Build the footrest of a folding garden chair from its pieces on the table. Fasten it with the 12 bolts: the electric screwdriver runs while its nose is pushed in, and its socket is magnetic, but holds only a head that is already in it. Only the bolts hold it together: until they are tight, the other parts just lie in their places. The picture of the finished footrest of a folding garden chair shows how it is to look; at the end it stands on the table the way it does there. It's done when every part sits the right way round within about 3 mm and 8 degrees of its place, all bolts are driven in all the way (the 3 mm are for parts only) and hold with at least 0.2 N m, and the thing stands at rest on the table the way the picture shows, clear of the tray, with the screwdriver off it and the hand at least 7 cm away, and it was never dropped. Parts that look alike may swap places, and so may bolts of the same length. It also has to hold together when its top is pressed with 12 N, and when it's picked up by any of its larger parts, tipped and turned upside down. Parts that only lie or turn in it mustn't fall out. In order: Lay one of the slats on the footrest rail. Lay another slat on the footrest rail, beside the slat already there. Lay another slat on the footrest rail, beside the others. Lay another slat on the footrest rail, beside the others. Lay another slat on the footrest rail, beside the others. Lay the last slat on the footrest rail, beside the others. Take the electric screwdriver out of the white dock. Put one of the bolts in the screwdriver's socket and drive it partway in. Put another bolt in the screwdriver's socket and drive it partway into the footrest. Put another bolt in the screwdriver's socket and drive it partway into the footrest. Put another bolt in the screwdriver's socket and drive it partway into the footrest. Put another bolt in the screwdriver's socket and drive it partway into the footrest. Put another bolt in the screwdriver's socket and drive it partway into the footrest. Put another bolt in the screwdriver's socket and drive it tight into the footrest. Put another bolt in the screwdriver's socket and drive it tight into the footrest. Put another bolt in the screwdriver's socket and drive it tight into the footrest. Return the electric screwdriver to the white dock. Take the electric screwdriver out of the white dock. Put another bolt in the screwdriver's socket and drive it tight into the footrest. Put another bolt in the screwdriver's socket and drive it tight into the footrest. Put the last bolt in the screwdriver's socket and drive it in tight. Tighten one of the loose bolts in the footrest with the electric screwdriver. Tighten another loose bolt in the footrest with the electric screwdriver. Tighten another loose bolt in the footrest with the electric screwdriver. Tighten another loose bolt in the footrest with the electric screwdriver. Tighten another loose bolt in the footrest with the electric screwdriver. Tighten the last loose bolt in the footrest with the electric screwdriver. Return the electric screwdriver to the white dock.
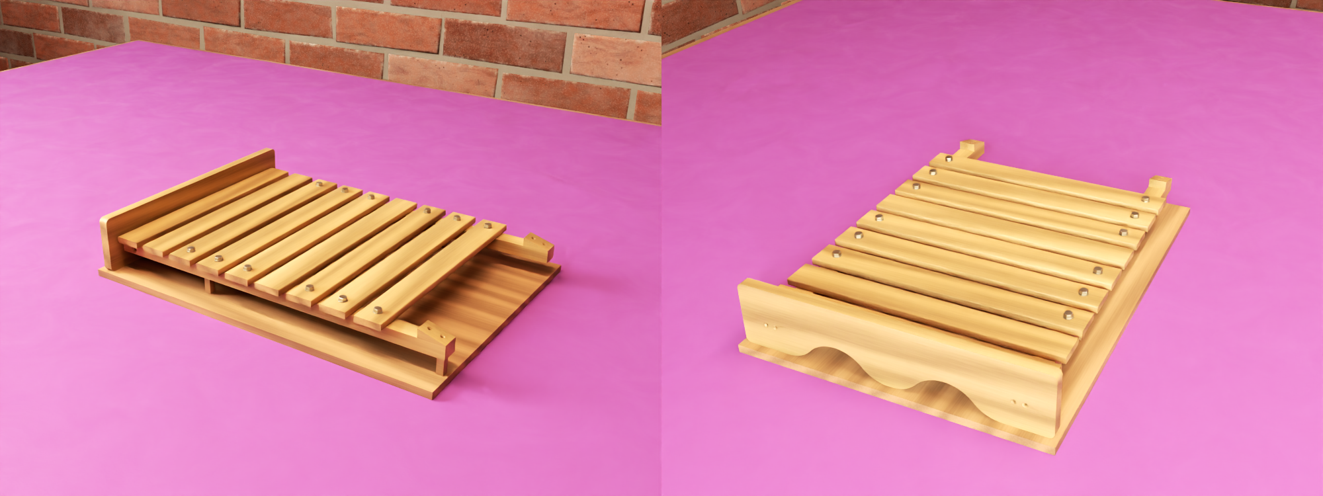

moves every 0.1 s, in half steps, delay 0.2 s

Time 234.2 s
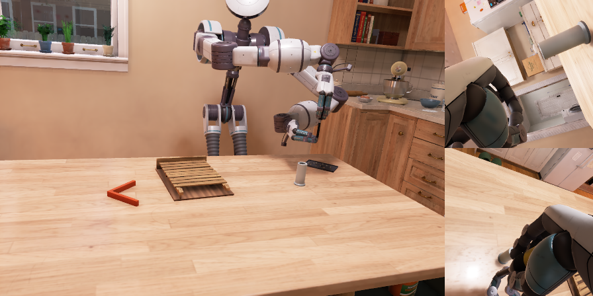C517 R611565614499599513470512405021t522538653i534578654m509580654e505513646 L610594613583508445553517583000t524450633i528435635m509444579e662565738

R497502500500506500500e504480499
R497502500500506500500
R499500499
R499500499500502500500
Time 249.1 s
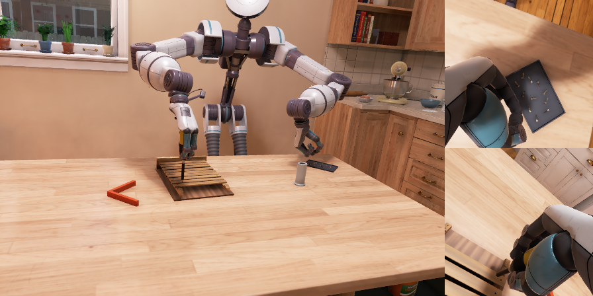C517 R475596544490599508537511408021t522538653i533578654m509580654e413523661 L622615639577562489548431446000t524450633i528435635m509445588e656542713

L511506512524510530500e504496504
L509508510524510530500e504482499
L511508509521510530500e506480498
L511512509518510532500
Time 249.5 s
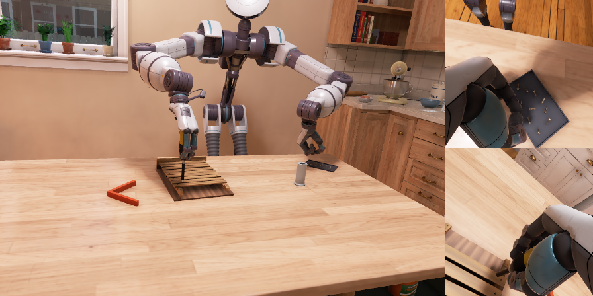C517 R475596544490599508537511408021t522538653i534578655m509580654e413522661 L624618642563578496555452431000t524450633i528435635m509445588e657541713

L511512509518510535500
L512512511515510535500
L512512511513510536500
L511512509511508536500
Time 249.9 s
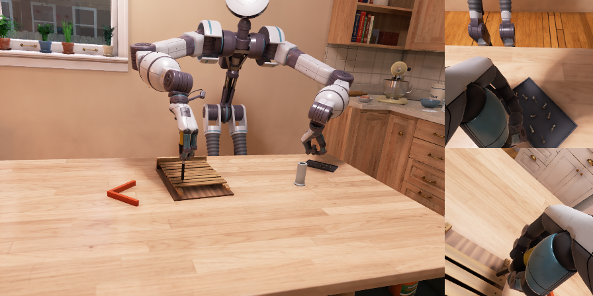C517 R475596544490599508537511408021t522538653i534578655m509580654e413523661 L625620644544590504558475422000t524450633i528435635m509445588e658541715

L511514509509508537500
L508520509507508532500
L508526509503506519500
L504524507501502507500e499506501
